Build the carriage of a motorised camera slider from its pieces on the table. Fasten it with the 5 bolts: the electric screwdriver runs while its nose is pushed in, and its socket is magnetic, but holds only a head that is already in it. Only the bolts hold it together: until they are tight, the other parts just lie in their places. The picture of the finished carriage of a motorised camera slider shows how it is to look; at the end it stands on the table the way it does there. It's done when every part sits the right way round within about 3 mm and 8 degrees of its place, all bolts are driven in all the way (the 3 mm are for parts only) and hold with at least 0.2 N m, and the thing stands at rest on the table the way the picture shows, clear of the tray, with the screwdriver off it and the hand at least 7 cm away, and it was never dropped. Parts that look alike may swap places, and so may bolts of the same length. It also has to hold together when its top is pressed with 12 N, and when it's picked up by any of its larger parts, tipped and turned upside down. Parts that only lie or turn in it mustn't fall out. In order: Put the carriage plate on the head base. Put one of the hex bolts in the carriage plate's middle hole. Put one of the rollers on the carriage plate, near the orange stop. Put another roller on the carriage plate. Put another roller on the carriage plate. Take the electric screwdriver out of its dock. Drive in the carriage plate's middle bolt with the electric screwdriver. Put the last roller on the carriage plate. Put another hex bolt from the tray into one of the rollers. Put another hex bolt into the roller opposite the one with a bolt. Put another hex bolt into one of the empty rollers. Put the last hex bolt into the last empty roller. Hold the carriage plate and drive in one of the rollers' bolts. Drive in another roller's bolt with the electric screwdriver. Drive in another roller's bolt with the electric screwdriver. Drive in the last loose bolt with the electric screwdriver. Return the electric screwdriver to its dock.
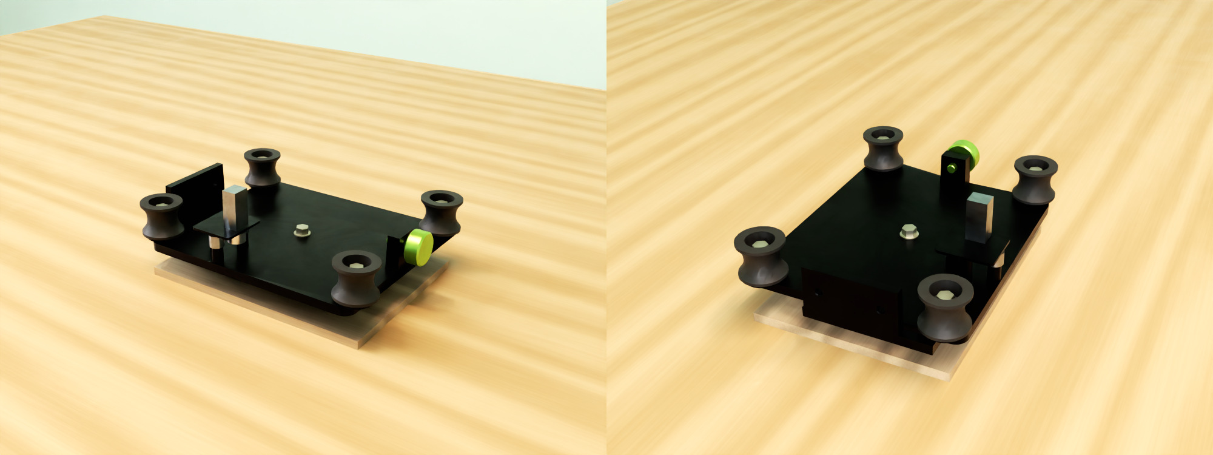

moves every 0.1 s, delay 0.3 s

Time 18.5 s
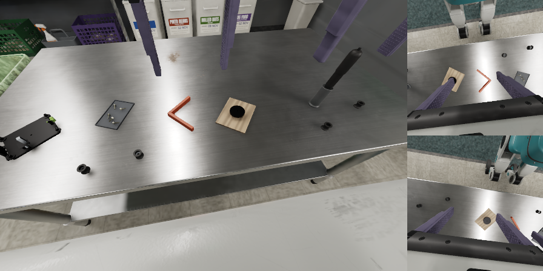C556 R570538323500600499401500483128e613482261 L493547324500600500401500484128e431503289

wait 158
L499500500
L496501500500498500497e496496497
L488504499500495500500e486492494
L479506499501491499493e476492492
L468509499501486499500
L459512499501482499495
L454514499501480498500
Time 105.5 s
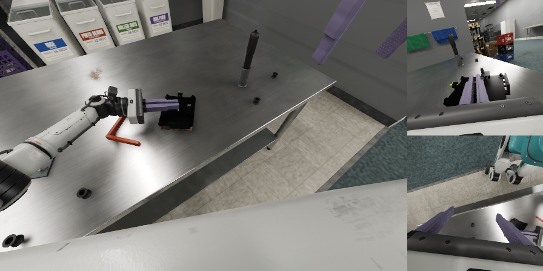C555 R571539325500600499402500482128e615483265 L475604359594518527526510404008e400573269

hold
hold
hold
hold
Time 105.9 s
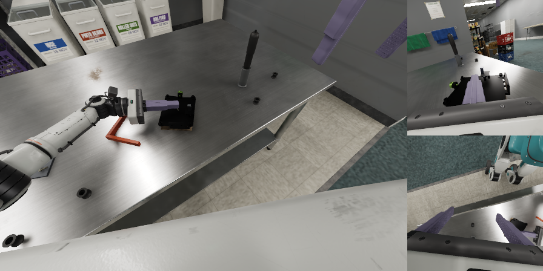C555 R571540325500600499402500482128e615483265 L475605359594519527526510404000e400573269

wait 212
L500500500500500500514
L500499500500500500507
L500497500500500500522
L500495501
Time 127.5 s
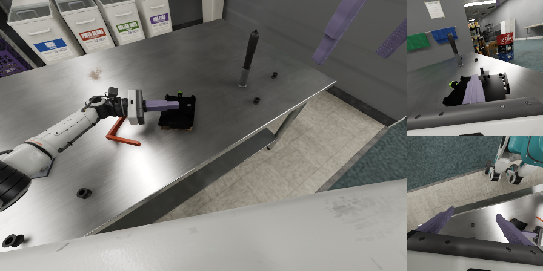C555 R571539325500600499402500482128e615483265 L475605359594519527526510404000e400573269

L500493500500500500535
L500492500
L500494500500500500508
L500496500
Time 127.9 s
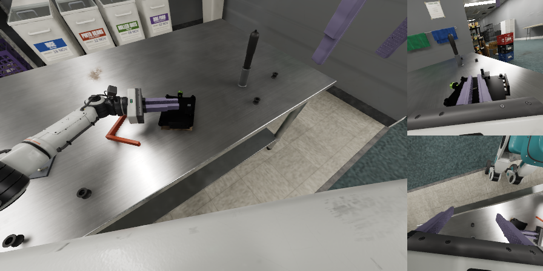C555 R571539325500600499402500482128e615483265 L475604359594519527526510404026e400572269

hold
hold
hold
hold
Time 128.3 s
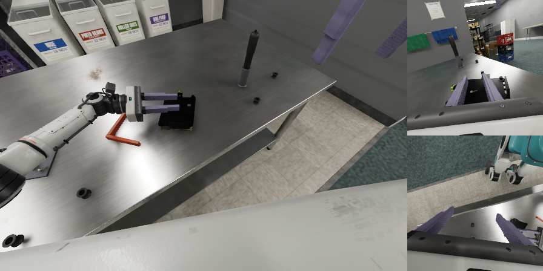C555 R571539325500600499402500482128e615483265 L475601359594519527526510404044e399571269

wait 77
L500498500
L500493500
L500487500
L500479500e491488500
L500470500
L500469500
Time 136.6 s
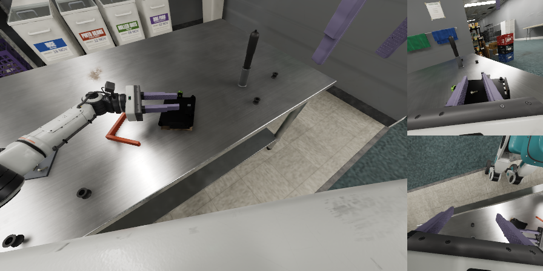C555 R571539325500600499402500482128e615483265 L475599359594519527526509404044e397570268

L500475499
L500483500
L500490500
hold
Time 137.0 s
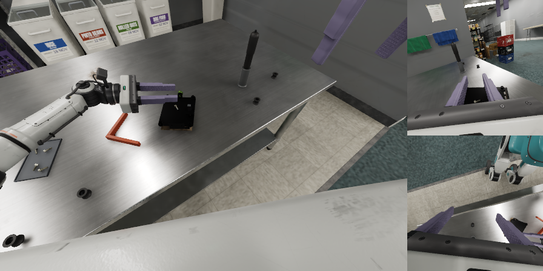C555 R571540325500600499402500482128e615483265 L475588359594519527526510404044e393564268

hold
hold
hold
hold
